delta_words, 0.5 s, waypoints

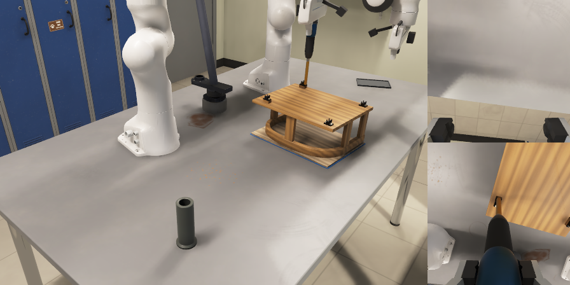R 330 280 1319, 2 100 -2, -50 0 -87, 34. L 686 390 1434, 0 100 0, 51 0 86, 80. Camera 620, 0 47 88, 100 0 0

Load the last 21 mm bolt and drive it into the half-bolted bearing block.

R down 2 tipaway 0 close 34
